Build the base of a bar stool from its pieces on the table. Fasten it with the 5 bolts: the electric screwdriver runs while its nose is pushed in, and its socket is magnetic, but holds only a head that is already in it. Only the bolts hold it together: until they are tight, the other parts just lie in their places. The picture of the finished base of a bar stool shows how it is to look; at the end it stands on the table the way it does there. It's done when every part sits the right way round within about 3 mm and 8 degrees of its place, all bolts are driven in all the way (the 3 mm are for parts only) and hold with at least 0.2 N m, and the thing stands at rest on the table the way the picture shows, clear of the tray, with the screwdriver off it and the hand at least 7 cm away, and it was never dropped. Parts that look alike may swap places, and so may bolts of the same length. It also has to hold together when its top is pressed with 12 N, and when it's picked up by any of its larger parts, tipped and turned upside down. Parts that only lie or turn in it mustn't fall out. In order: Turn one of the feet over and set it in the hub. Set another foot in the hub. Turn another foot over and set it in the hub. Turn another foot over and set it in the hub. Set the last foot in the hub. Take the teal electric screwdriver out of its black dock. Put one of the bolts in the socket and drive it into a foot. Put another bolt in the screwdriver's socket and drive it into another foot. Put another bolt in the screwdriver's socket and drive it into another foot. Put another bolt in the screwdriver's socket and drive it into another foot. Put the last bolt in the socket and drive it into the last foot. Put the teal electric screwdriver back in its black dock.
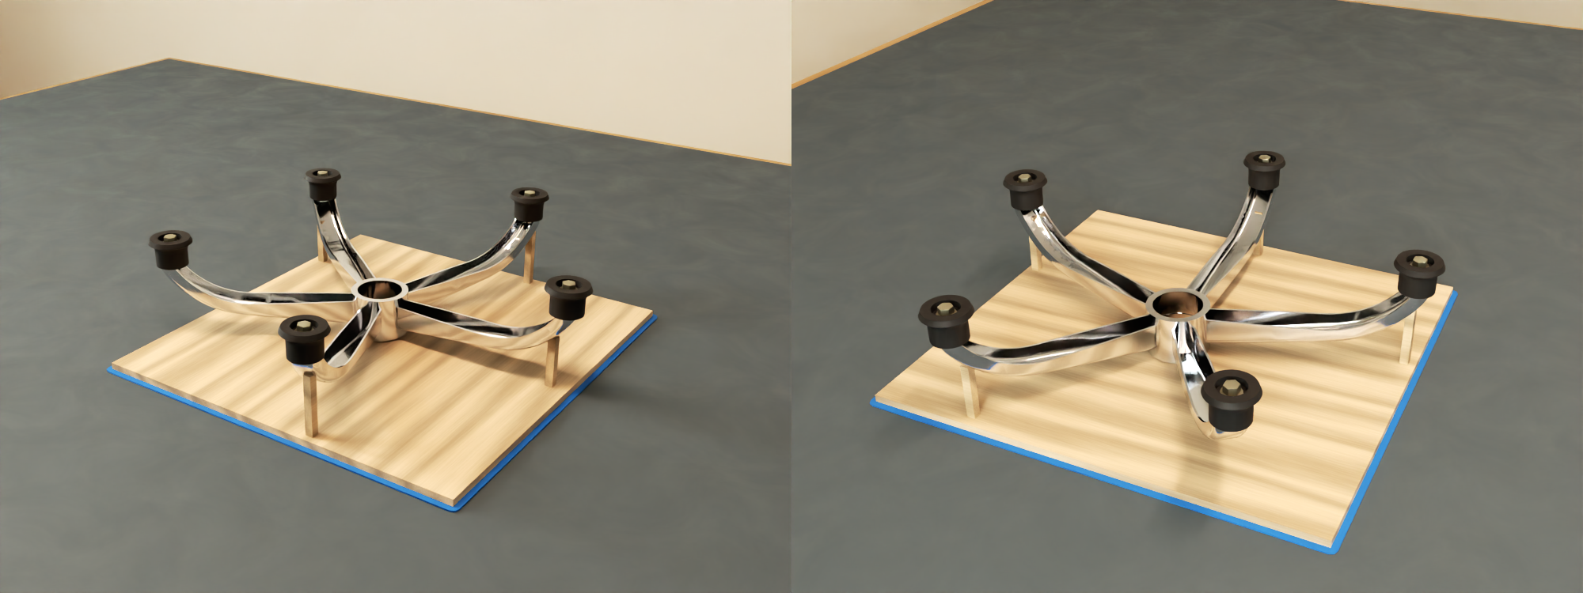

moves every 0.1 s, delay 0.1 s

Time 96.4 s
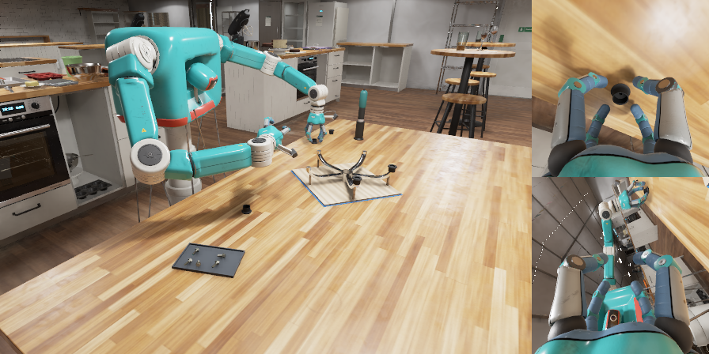C524 R505580524522500597410537521050t500469623i532500623m500532623r468500624e426577447 L555621634499600500572500431050t500531623i532500623m500468623r469500623e501540673

hold
hold
hold
hold
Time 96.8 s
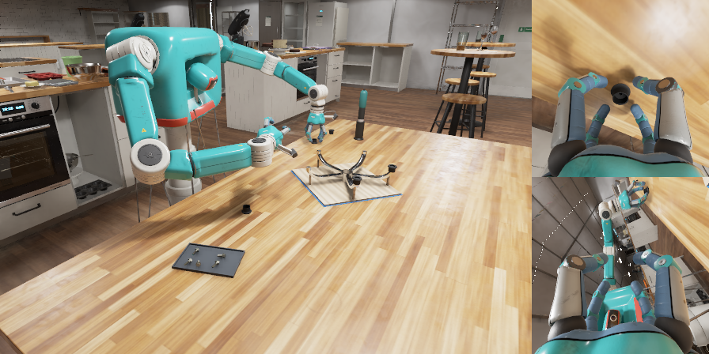C524 R505580524522500597410537521050t500469623i532500623m500532623r468500624e426577447 L555621634499600500572500431050t500531623i532500623m500468623r469500623e501540673

hold
hold
hold
hold
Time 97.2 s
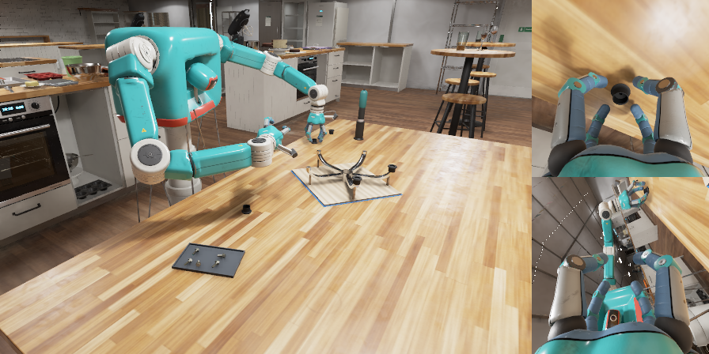C524 R505580524522500597410537521050t500469623i532500623m500532623r468500624e426577447 L555621634499600500572500431050t500531623i532500623m500468623r469500623e501540673

hold
hold
hold
hold
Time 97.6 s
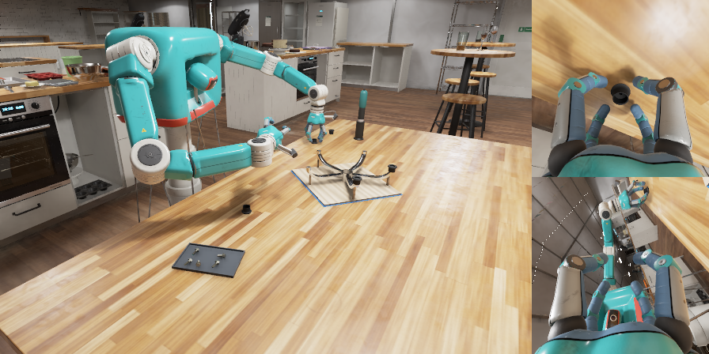C524 R505580524522500597410537521050t500469623i532500623m500532623r468500624e426577447 L555621634499600500572500431050t500531623i532500623m500468623r469500623e501540673

hold
hold
hold
hold
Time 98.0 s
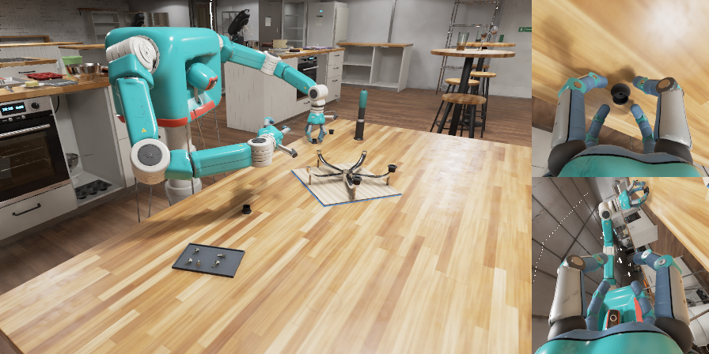C524 R505580524522500597410537521050t500469623i532500623m500532623r468500624e426577447 L555621634499600500572500431050t500531623i532500623m500468623r469500623e501540673

hold
hold
hold
hold
